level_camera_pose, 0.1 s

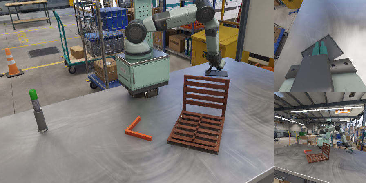R 542 613 1547, 43 63 65, 77 13 -63, 6. Camera 656, -3 44 90, 100 6 0
R636653637543563565577513437006

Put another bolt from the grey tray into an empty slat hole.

R635647628544566560570516431003
